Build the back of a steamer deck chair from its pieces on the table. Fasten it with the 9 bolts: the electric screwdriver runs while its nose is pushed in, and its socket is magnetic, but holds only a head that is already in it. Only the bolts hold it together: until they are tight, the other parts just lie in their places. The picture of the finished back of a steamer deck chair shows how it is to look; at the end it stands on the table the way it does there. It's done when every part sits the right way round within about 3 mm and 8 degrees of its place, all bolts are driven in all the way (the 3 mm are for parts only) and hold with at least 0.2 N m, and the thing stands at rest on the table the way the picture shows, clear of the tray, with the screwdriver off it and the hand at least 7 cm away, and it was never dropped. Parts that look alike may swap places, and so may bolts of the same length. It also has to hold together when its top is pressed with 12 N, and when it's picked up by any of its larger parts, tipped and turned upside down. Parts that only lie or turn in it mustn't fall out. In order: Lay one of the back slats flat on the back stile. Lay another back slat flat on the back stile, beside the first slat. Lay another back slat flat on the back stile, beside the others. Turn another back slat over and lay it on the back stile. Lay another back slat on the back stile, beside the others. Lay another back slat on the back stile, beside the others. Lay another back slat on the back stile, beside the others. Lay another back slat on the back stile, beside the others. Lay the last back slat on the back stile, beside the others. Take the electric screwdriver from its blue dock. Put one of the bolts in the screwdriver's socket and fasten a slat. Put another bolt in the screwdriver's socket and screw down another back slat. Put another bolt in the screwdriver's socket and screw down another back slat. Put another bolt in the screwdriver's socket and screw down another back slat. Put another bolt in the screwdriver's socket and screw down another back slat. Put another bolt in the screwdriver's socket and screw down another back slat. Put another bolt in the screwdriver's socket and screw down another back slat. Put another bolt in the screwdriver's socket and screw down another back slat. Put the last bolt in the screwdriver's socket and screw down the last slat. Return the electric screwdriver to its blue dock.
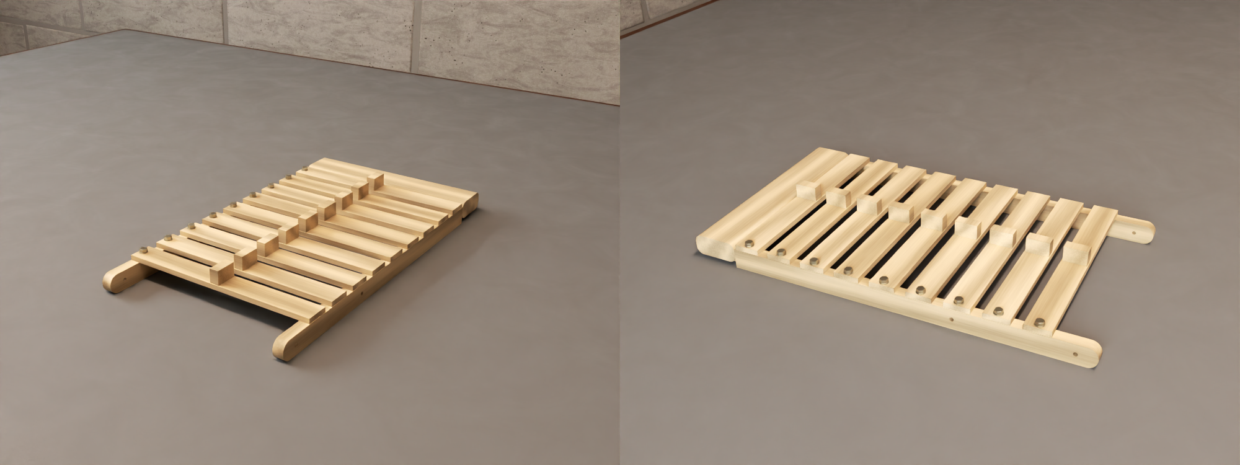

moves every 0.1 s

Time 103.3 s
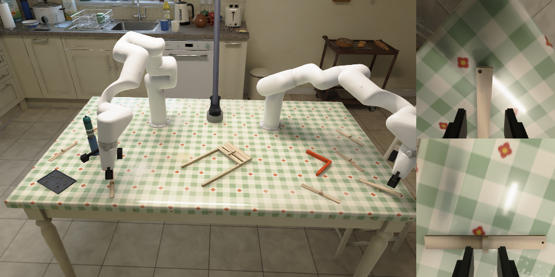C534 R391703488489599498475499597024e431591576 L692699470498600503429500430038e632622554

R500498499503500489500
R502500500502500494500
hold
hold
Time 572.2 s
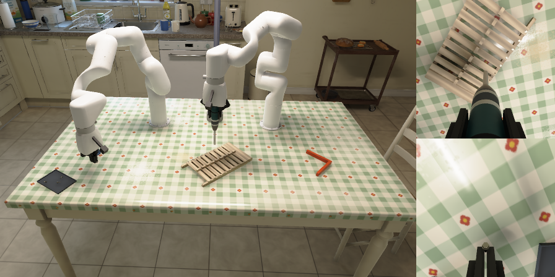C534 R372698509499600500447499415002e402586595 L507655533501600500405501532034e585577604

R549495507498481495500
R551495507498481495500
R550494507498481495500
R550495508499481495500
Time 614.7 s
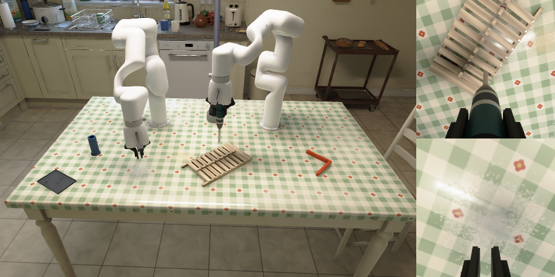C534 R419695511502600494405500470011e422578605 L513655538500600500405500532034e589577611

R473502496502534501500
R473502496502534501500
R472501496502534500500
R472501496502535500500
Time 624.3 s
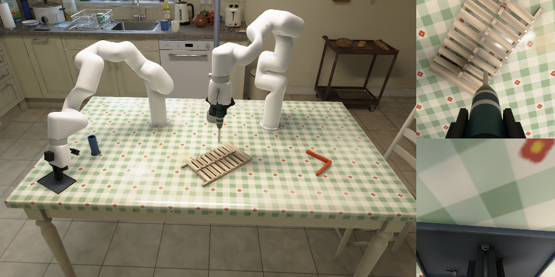C534 R331713496486595471590500456002e392599580 L513655538500600500405500532034e589577611

R500494501502500499500
R501488501504499498500
R502482500507497497500
R507481501508491497500
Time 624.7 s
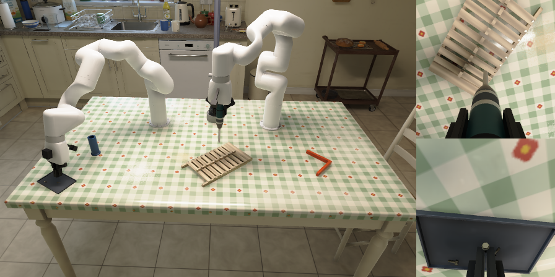C534 R331708497490597477591500459002e393598581 L513655538500600500405500532034e589577611

R514482503508484498500
R520487505506477498500
R525493506504470499500
R527497507503466499500
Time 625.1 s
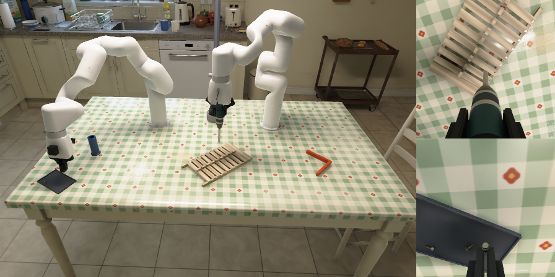C534 R340703499498598483600501496002e395594584 L513655538500600500405500532034e589577611

R530498507503464499500
R529496506502465500500
R529497507502466501500e501494510
R529498507503466501500
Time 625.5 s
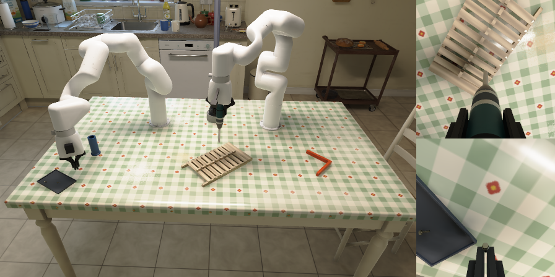C534 R353702501506599488589501546002e396591588 L513655538500600500405500532034e589577611

R529498507503465501500
R529497506502465501500
R528499508502466501500
R530498507501465501500
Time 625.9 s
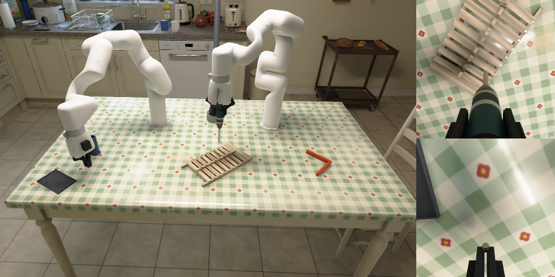C534 R365701504508599494554500584002e399589591 L513655538500600500405500532034e589577611

R529497506501465502500
R528498506501465502500
R528497506501465502500
R528497507501465502500e507494507
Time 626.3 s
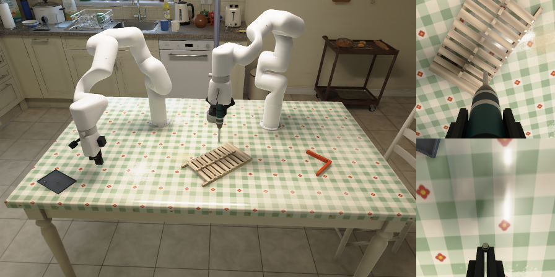C534 R378699506507600500504500600002e403586593 L513655538500600500405500532034e589577611

R529497506500465502500
R528498507500466502500
R530497506499465502500
R529498507499465502500
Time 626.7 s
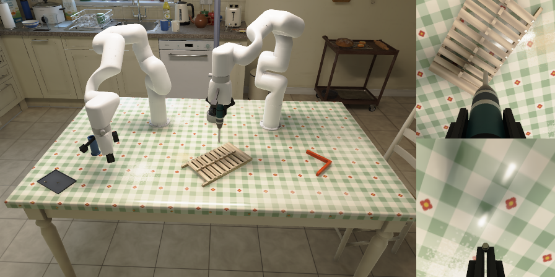C534 R390698509503600502454500589002e407583596 L513655538500600500405500532034e589577611

R528498507499466502500
R528497506499465501500
R528497505498466501500
R528497505498465501500
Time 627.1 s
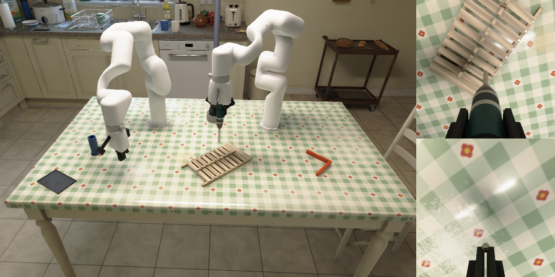C534 R403697511500600500416500554002e414581599 L513655538500600500405500532034e589577611

R529497504498465501500
R528496502498466501500
R529498501498466500500
R530497501498465500500
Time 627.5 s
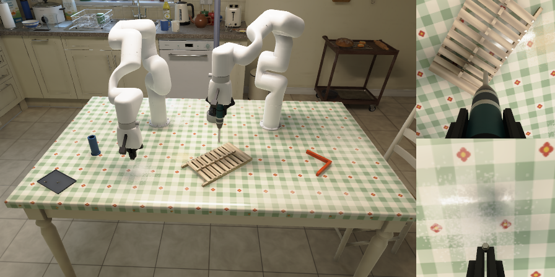C534 R415696512500600497400500505002e420579602 L513655538500600500405500532034e589577611

R528497501498466499500
R530497501497464499500
R528498502497465499500
R530498503498465499500
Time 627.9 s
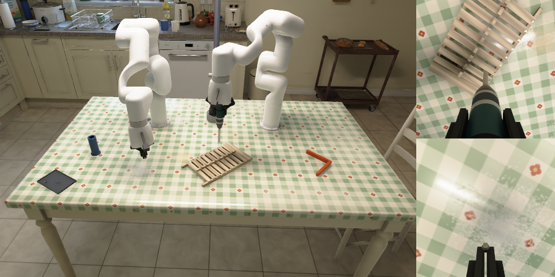C534 R427695512503600494411500454002e425578605 L513655538500600500405500532034e589577611

R530496502498465499500
R531497504499465498500
R531497505499465498500
R530497505499465498500
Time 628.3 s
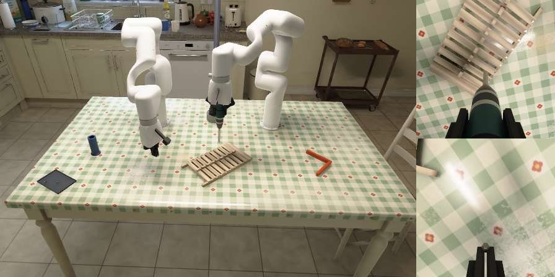C534 R440694514508600495445500416002e428578606 L513655538500600500405500532034e589577611

R532497505499465497500
R532498505499466496500
R535499507499468493500
R539501509499472489500e493501495
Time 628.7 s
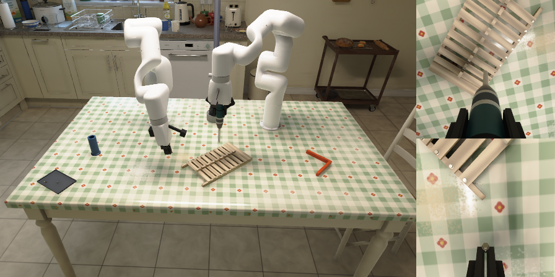C534 R455693516517599499491500400002e429578606 L513655538500600500405500532034e589577611

R542503512499477482500
R545505516501480476500e471505483
R547507519504484472500
R547506519507486469500
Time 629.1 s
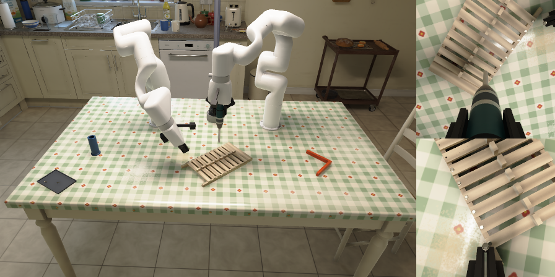C534 R475695523550586510520500402002e417580599 L513655538500600500405500532034e589577611

R547505519508486469500
R544505517509487471500
R543506517509488475500
R538508515508490480500
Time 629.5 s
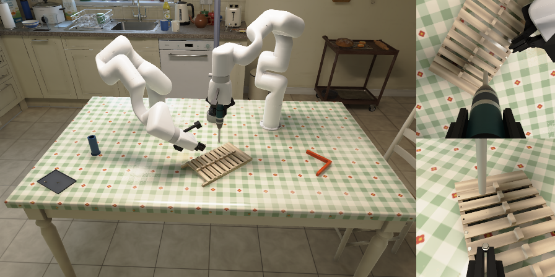C534 R494697530575558531538500408002e396597579 L513655538500600500405500532034e589577611

R531510514505494488500
R525512512503497494500
R521510509501499498500e507510487
R515509507
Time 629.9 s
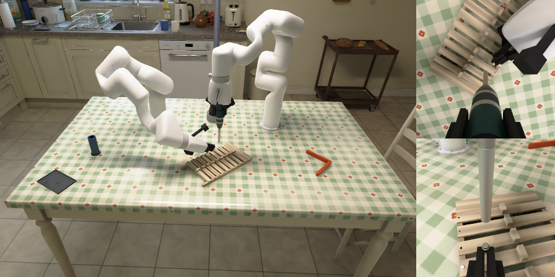C534 R504702534578550537543500410002e395608569 L513655538500600500405500532034e589577611

R511506505
R505504503
hold
R500500500
R500500500
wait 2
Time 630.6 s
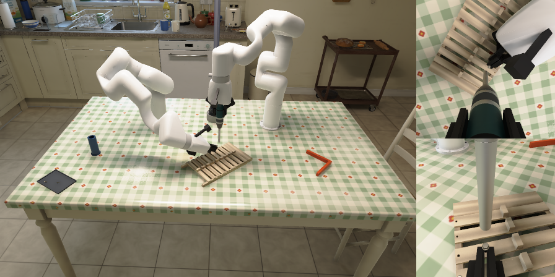C534 R507703535578550537543500409002e396609568 L513655538500600500405500532034e589577611

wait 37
L496501498
L493504496
L493505497
L496504498
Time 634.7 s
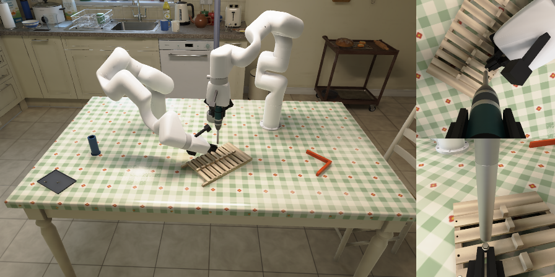C534 R507703535578550537543500410002e396609568 L511657537501600500405500532034e587577608

R500499500 L497503499
L500504500
L500503500
L500502500
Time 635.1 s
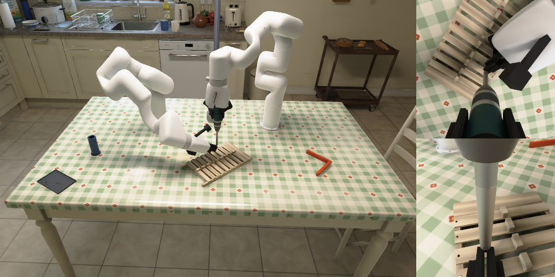C534 R507703535578550537542500409002e396609568 L510659536500600500405500532034e587577608

L500501500
hold
hold
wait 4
L500500500500491500500
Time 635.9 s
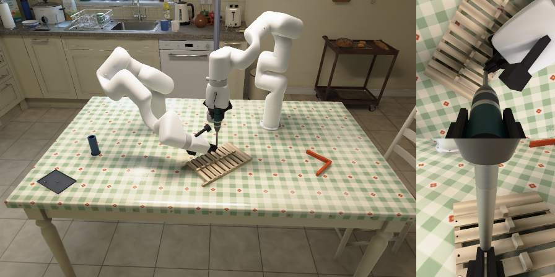C534 R507703535578551537543500409002e396609568 L510659536500600500405500531034e587577608

L500500500500473500500
L501499500500459500500
L501499500500454500500
L500498500500454500500
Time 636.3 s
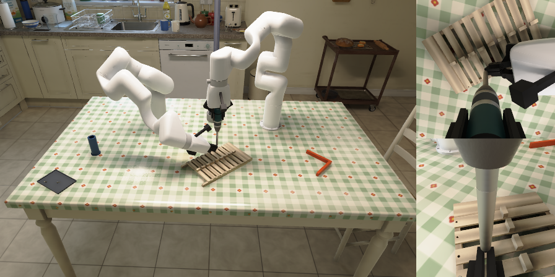C534 R507703535578550537543500410002e396609568 L510659536500600500404500472034e587577608

L500499500500452500500
L500500500500453500500
L500500500500470500500
L500500500500499500500
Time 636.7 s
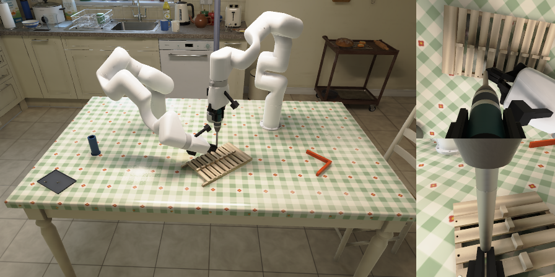C534 R507703535578550537543500409002e396609568 L510659536500600500430500428034e587577608

L500500500500513500500
L500500500500509500500
hold
hold
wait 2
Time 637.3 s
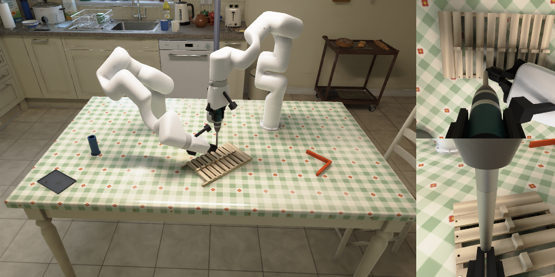C534 R507703535578551537542500409002e396609568 L510659536500600500423500437034e587577608

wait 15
R500500500500500500514
R500500500500500500505
hold
hold
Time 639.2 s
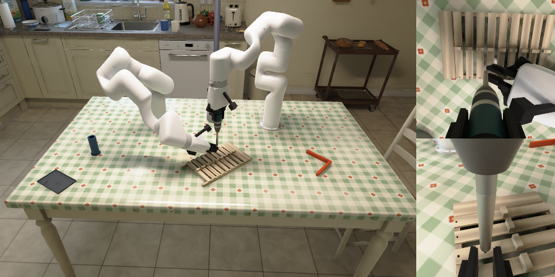C534 R507703535578551537543500410011e396609568 L510660537501600500423501437034e587577608

hold
hold
hold
R500503500 L500497500
R501506500 L500496500
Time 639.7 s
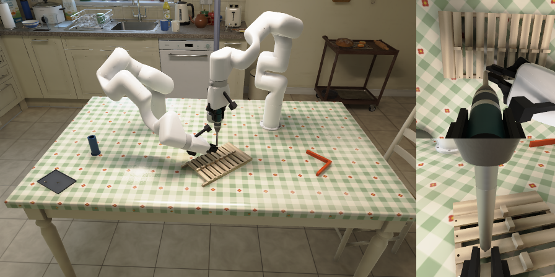C534 R507704535578551537543500410011e396609568 L510659537500600500423500437034e587577608

R501509500 L500496502
R501510500 L502497504
R501509500 L501498509
R501505500 L500500513
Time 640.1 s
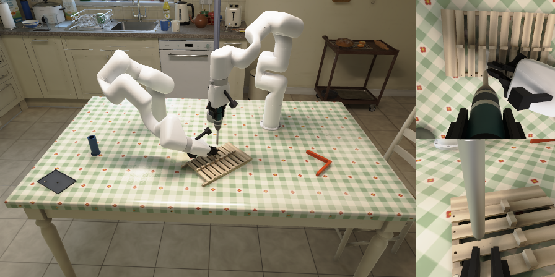C534 R507708535578550537543500410011e396611565 L511659539500600500423500436034e588577610

R500503500 L497503516
R499503500 L496506514
R500503501 L495509512
L494511509
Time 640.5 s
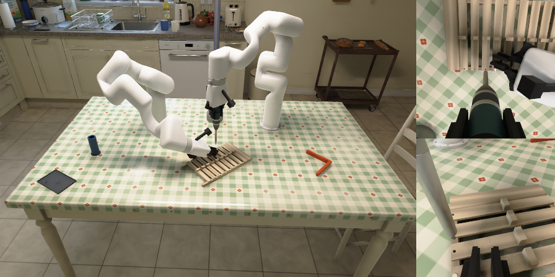C534 R507708535578550537543500410011e396612565 L509662545500600500423500436034e589577612

R500503501 L496511505
L499509502
L500506500
L500504500
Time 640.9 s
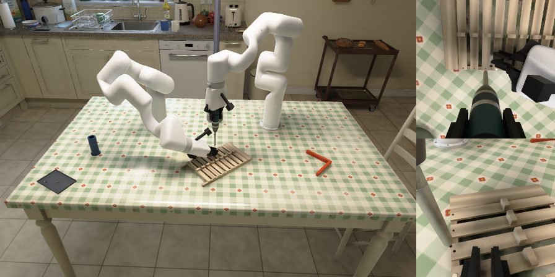C534 R507708535578550537543500410011e396612565 L508666546500600500423500437034e588577611

L500502500
hold
hold
hold
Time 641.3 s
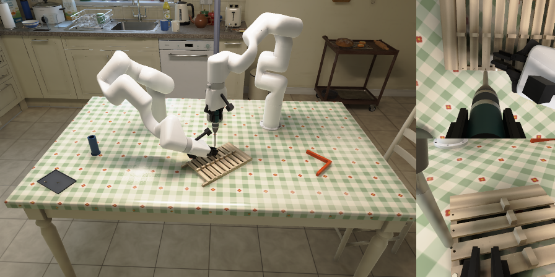C534 R507708535578550537543500410011e396612565 L508666546500600500423500437034e588577611

Re481521497
hold
hold
hold
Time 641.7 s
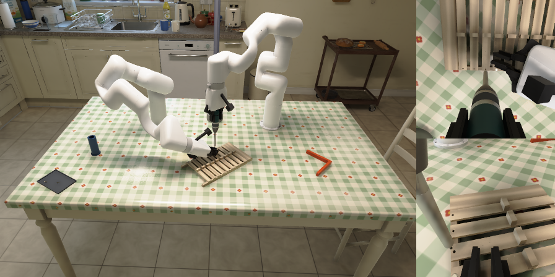C534 R507708535578550537543500410011e392617565 L508666546500600500423500437034e588577611

hold
hold
hold
hold
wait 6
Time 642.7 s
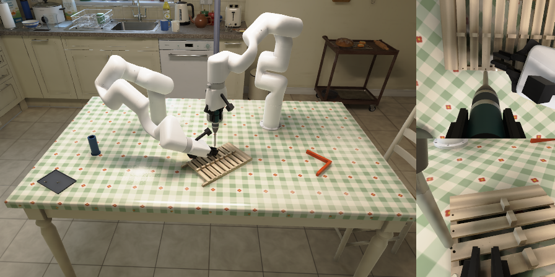C534 R507708535578550537543500410011e391617565 L508666546500600500423500437034e588577611

hold
hold
hold
hold
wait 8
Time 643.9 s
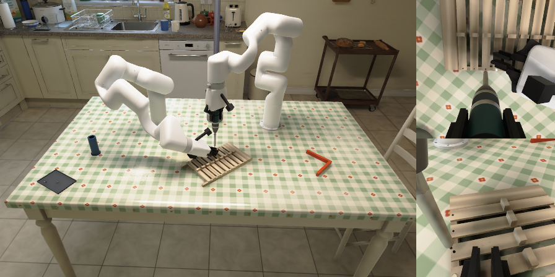C534 R507708535578550537543500410011e391617565 L508666546500600500423500437034e588577611

hold
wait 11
L499500500
L499502499500500499500
L499504499
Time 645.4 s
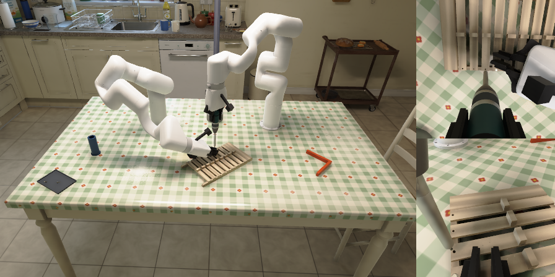C534 R507708535578550537543500410011e391617565 L508667546501600500423501437034e587577611

L500503500
L500502500
L500501500
L500501500
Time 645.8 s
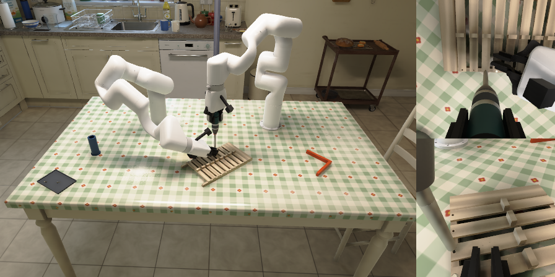C534 R507708535578550537543500410011e391617565 L508668545501600500423501437034e587577610

L500501500
L500501500
L500501500
L500501500
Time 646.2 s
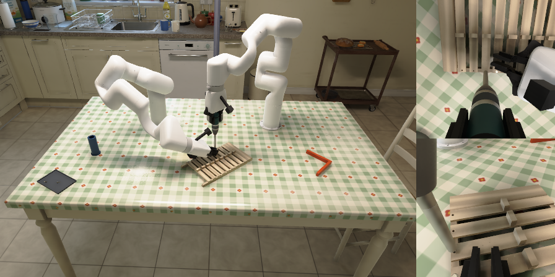C534 R507708535578550537543500410011e391617565 L508669545501600500423501437034e587577610

hold
hold
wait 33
L500500500
L500501500
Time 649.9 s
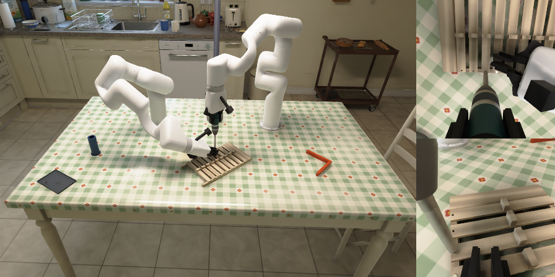C534 R507708535578550537543500410011e391617565 L508670545501600500423501437034e587577610

L500502500
hold
L500501500
L500501500
